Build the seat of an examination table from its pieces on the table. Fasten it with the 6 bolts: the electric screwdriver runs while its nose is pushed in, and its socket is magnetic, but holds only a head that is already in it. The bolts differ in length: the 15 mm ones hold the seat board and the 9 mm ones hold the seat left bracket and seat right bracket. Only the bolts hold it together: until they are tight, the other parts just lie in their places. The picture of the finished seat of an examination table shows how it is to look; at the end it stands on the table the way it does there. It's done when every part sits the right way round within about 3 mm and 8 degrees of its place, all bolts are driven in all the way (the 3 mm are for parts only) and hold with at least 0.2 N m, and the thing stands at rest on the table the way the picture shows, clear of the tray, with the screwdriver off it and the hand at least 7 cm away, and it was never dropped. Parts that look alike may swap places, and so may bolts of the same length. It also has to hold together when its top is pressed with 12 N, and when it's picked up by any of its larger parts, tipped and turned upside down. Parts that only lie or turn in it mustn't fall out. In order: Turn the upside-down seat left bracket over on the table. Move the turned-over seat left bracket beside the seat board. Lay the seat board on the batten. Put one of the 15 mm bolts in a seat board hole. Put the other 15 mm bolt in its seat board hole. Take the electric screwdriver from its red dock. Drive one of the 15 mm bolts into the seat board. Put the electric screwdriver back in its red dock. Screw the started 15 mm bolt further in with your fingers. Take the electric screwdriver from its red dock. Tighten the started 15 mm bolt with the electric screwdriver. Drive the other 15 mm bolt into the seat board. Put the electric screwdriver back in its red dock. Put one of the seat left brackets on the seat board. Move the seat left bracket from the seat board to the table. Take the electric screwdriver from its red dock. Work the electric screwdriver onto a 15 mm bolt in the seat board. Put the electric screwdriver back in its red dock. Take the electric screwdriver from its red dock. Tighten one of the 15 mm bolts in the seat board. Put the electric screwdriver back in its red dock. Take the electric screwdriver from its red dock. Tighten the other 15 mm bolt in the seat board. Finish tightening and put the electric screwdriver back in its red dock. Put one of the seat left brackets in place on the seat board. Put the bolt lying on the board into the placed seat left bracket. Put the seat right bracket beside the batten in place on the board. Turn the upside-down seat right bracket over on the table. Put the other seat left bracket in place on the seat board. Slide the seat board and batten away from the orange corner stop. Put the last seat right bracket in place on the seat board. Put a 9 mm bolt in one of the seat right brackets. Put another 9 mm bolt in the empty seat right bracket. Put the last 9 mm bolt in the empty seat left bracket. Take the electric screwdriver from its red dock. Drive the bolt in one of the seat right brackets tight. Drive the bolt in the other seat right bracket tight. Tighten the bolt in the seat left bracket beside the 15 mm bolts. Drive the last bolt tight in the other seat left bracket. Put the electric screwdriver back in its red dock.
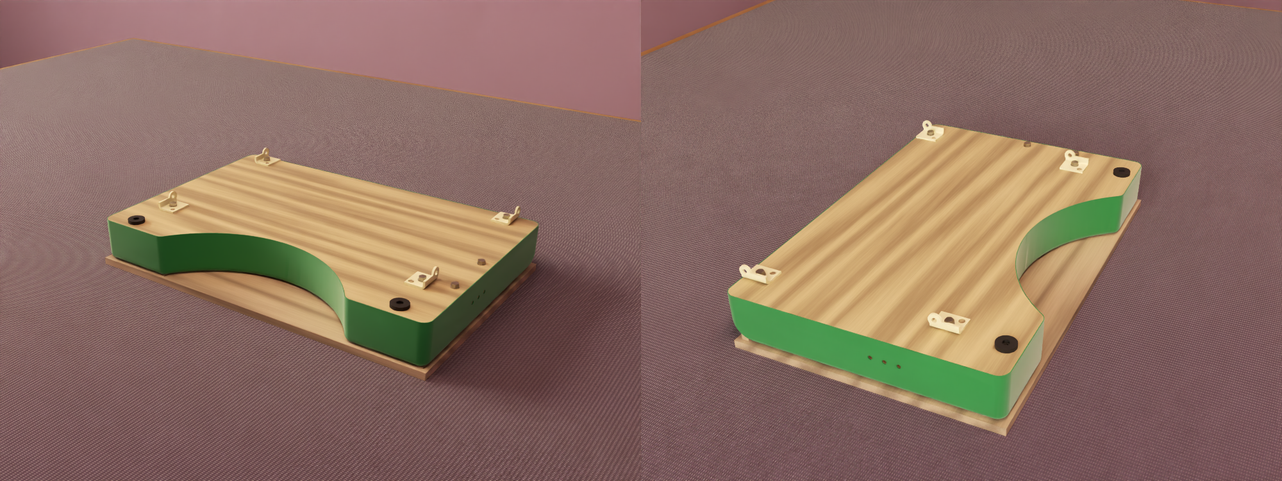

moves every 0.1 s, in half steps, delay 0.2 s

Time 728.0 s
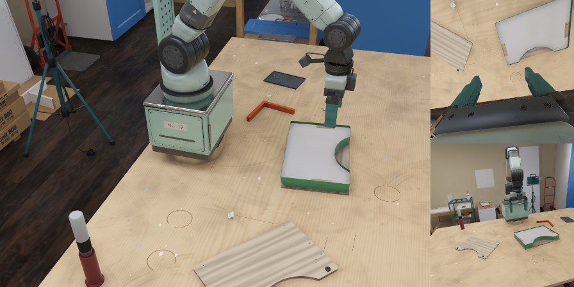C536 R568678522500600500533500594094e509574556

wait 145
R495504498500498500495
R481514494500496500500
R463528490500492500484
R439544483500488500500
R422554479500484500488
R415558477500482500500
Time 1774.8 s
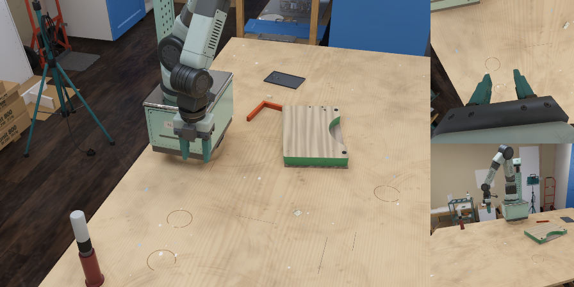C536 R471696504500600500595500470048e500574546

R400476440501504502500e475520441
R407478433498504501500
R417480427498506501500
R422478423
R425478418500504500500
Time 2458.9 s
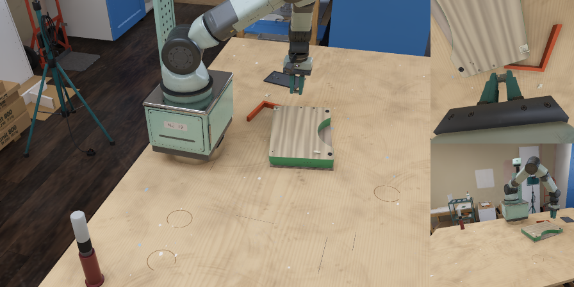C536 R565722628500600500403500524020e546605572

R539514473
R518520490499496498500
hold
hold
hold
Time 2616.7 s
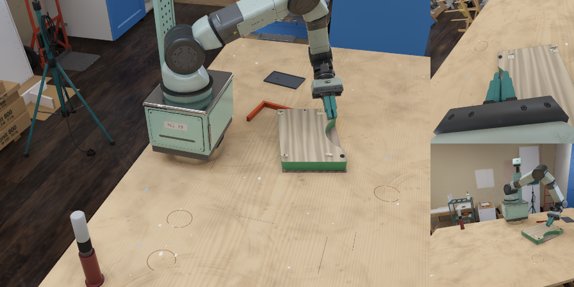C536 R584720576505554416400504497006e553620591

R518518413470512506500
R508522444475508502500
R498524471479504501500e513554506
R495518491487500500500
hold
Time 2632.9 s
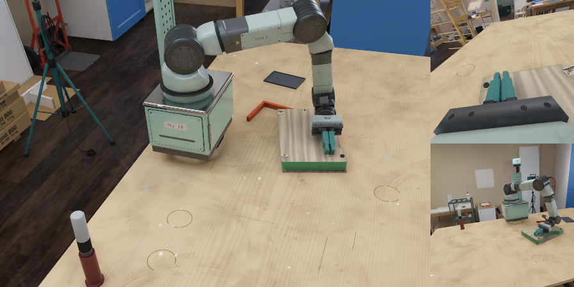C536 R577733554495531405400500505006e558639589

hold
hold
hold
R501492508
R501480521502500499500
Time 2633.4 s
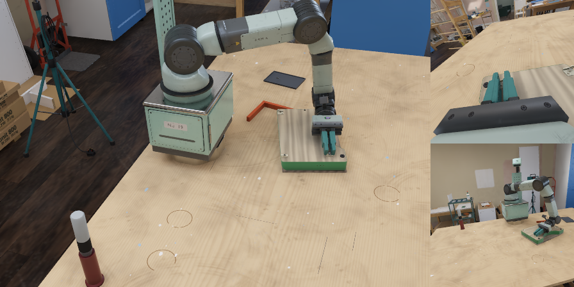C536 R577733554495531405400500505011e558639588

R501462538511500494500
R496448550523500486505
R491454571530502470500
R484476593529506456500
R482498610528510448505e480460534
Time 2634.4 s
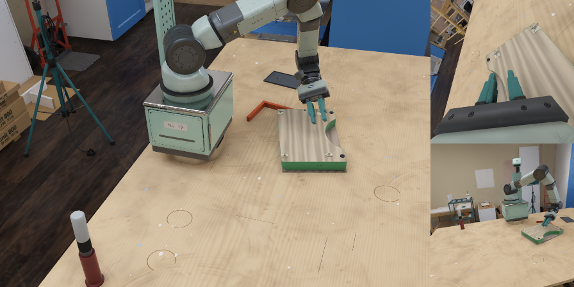C536 R572724590512562422414545522025e550617600

R480504617537526461504
R478506614537526466500
R474506613536528470504
R474502613538530474500e485494529
R472500614538530476504
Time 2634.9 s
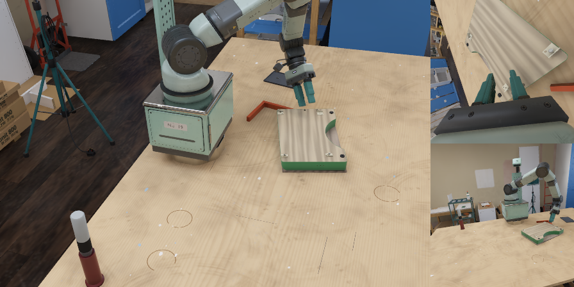C536 R567726620521577440441559555037e545613610

R475502615538532480500
R473502617539534484504
R477504614538536487500e491510529
R477504614535538492503
R473504617535538496500
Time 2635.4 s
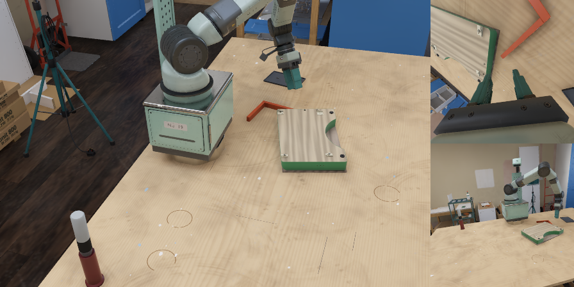C536 R560726650522590462472543586045e541613618

R475502615534538499500
R475502615532540501500
R478506612531542504500e496532531
R477506614528542507500
R475506604525538510500
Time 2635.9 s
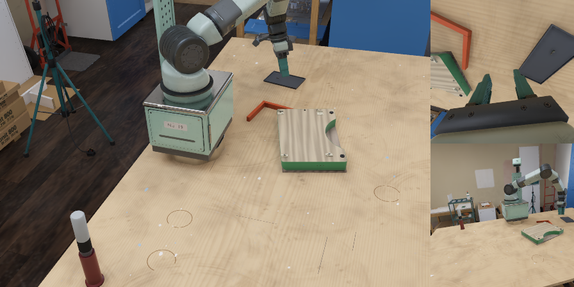C536 R554727680515597483506516598048e539619627

R476508595520534510500
R485516571515526507500
R491526539508514506500
R498524513
R501514504
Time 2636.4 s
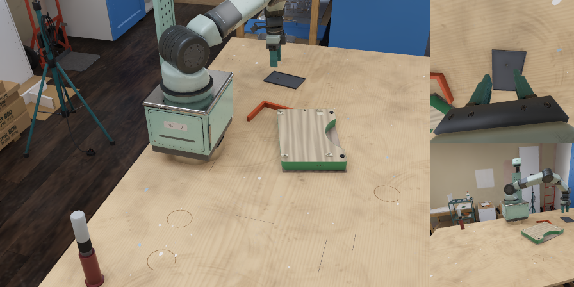C536 R548730703505600497535501594048e537629636

hold
hold
hold
hold
hold
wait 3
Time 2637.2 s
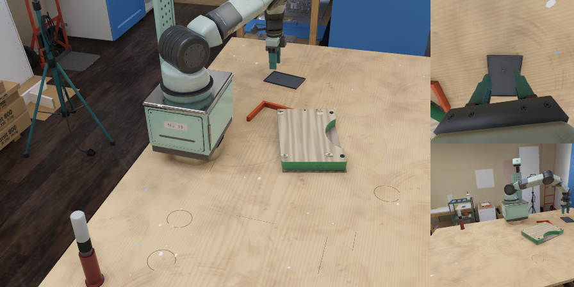C536 R548732704504600498535500594048e537631636

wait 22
R500504500500500500483
R500518500e506514498
R502534499502498499463
R501546497
R499548498500498500500
R498538501
R498528501
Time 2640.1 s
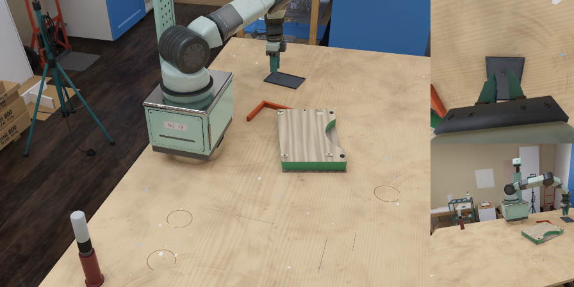C536 R548740703504600499534500594012e537636637

R500518500
R500514500
R500508500
R500506500
R500504500
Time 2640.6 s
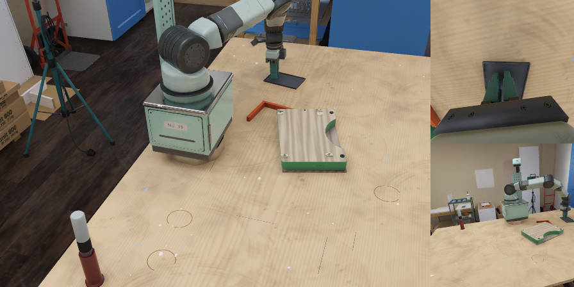C536 R548746704504600499534500594011e537640638

R500506500
hold
R500504500500500500489
hold
hold
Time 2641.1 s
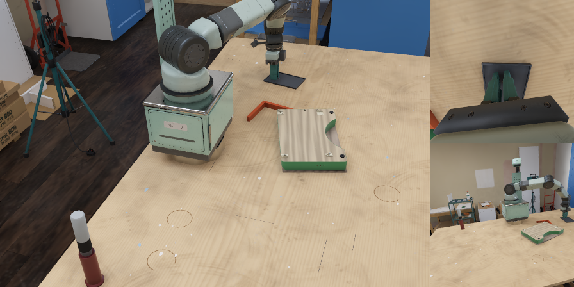C536 R548747704504600499534500594011e537640638

hold
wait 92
R500498500
R501480496
R503460484504506505500
R507454455512518515500e543456430
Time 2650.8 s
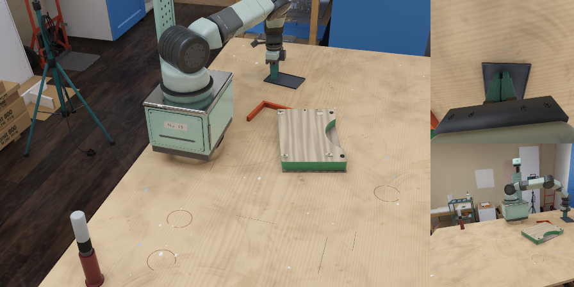C536 R548745703504600499534500594006e537639638

R514464425518528526500
R519472404521534531500
R521478397524536532500
R520484393526538531500
R522484393528538531500e547504331
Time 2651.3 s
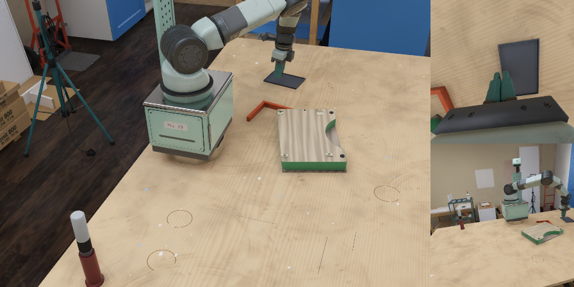C536 R552737685486598515555495583006e550629612

R519482396529536528500
R517482399528536526500
R520484400530536525500e502542319
R522482405532534525500
R525480402533534522500
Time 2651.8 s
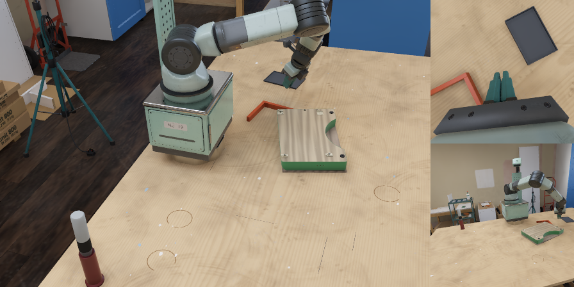C536 R557732659474585546581493559006e557633569

R527478402533534520500
R526476400534534520500e426582333
R526474400536534519500
R526476400536534517500
R527480403536532513500e390596386
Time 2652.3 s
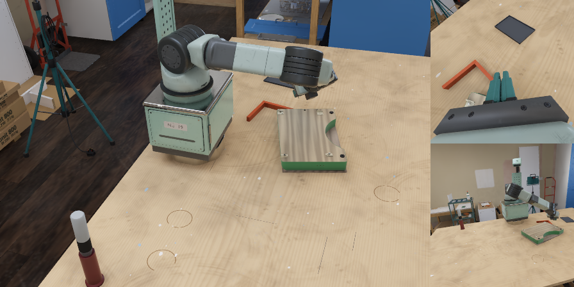C536 R563726633479562576595496530006e542651525

R529488413536530511500
R528498435533522510500
R522510465528512507500
R512518487521504505500
R506514498511502502500
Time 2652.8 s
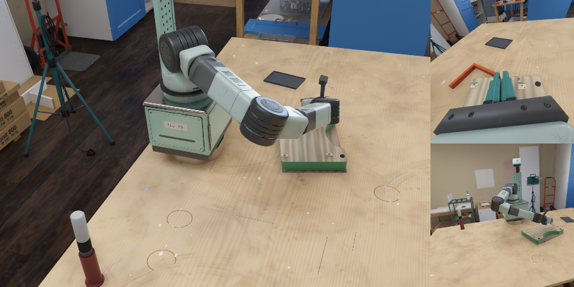C536 R570724614493536593600500507006e519674506

hold
hold
hold
hold
hold
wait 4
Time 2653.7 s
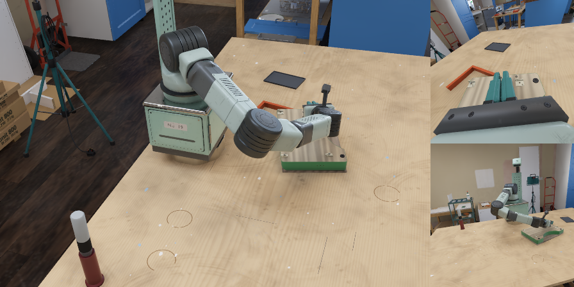C536 R571726614494531595600500506006e517679507

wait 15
R506500504
R521504512
R534508520e528514524
R540512522
R535514522e533504529
R524518513
R512520504e515498512
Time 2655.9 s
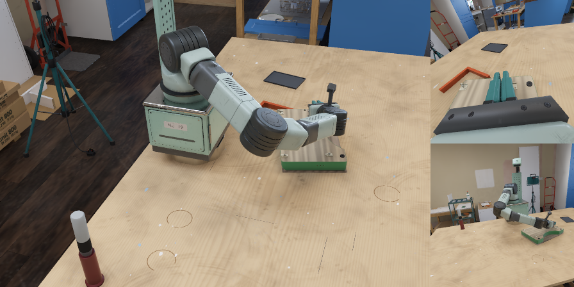C536 R577727618494531595600500507006e524682513

R504514501
R502508499
R500506500
R500506500
R500504500
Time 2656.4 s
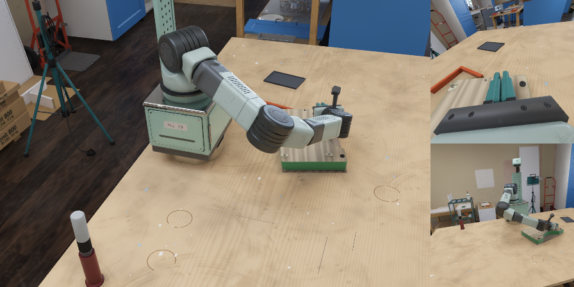C536 R580731619494531595600500506006e526682514

R500504500
R499506498
hold
hold
hold
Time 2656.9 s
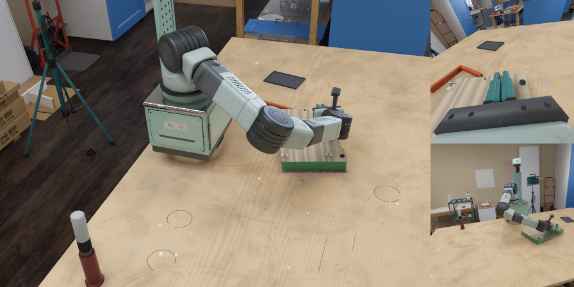C536 R580732619494531595600500506006e525683515

hold
hold
hold
hold
hold
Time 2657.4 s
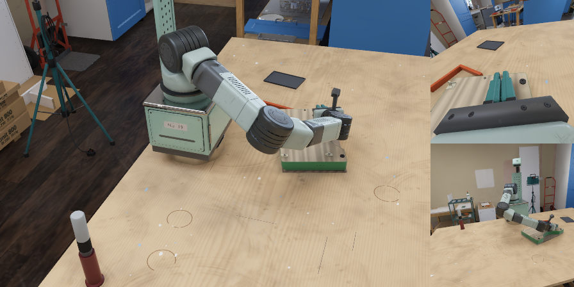C536 R580732618494531595600500506006e525683515

hold
hold
hold
hold
hold
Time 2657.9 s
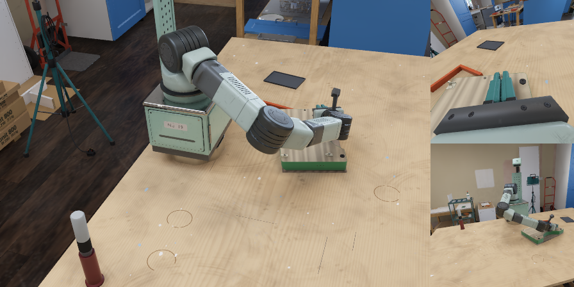C536 R580732618494531595600500506006e526683515

hold
hold
hold
hold
hold
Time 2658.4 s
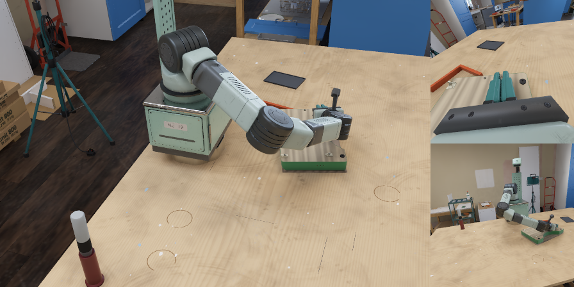C536 R580732618494531595600500506006e525683515

hold
hold
hold
hold
hold
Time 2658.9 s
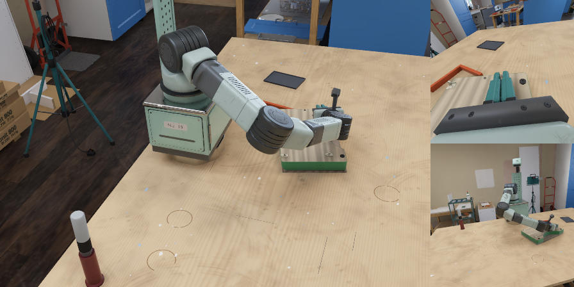C536 R580732618494531595600500506006e525683515

hold
hold
hold
hold
hold
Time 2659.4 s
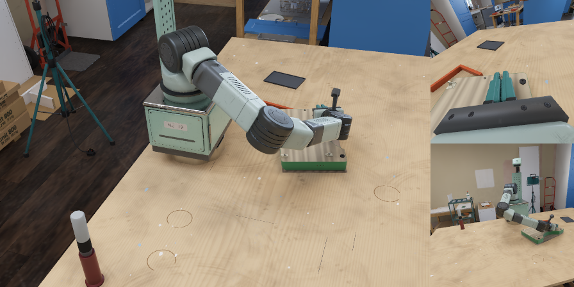C536 R580732618494531595600500506006e525683515

hold
hold
hold
hold
hold
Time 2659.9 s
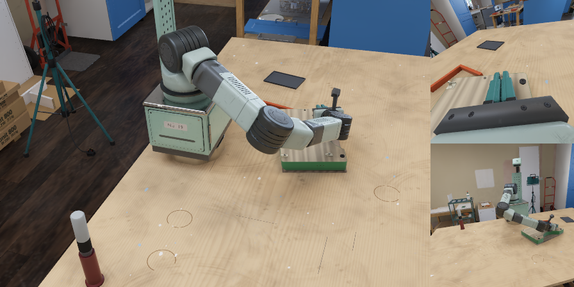C536 R580732618494531595600500506006e525683515

hold
hold
hold
hold
hold
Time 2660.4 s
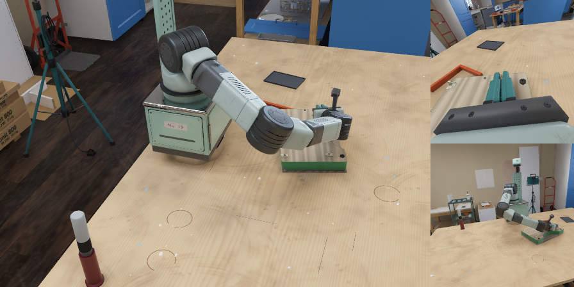C536 R580732618494531595600500506006e525683515

hold
hold
hold
hold
hold
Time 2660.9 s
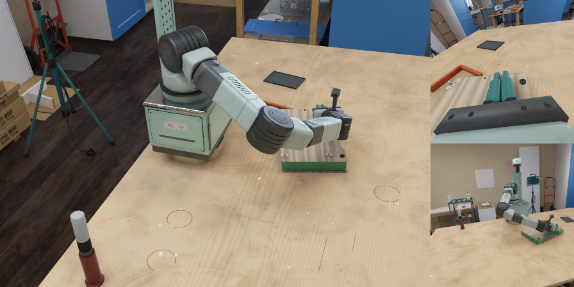C536 R580732618494531595600500506006e525683515

hold
hold
hold
hold
hold
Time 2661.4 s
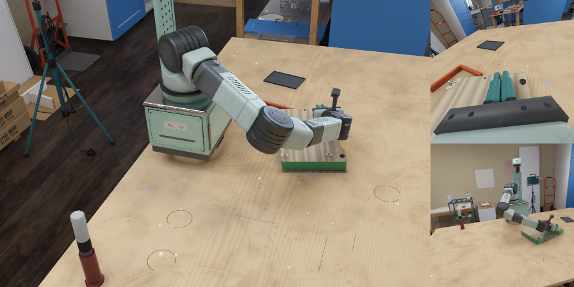C536 R580732618494531595600500506006e525683515

hold
hold
hold
hold
hold
hold
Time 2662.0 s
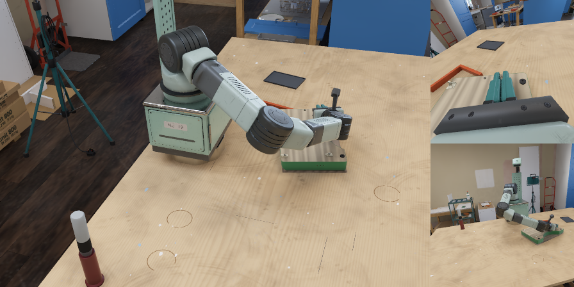C536 R580732618494531595600500506006e525683515

hold
hold
hold
hold
hold
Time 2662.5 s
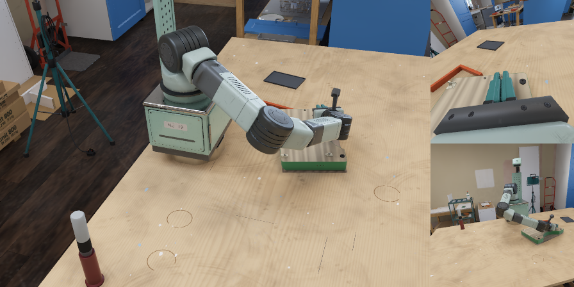C536 R580732618494531595600500506006e525683515

hold
hold
hold
hold
hold
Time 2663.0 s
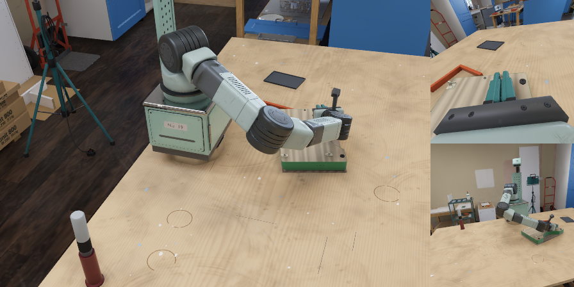C536 R580732618494531595600500506006e525683515

hold
hold
hold
hold
hold
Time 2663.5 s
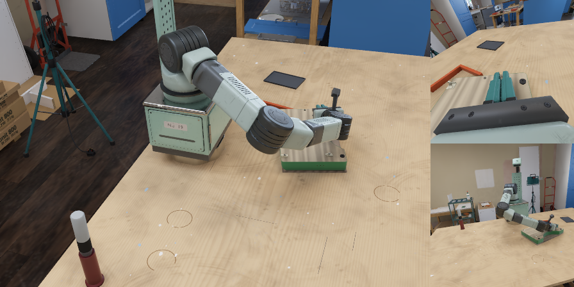C536 R580732618494531595600500506006e525683515

hold
hold
hold
hold
hold
hold
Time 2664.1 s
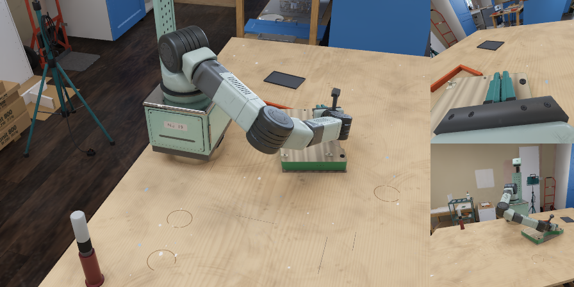C536 R580732618494531595600500506006e525683515

hold
hold
hold
hold
hold
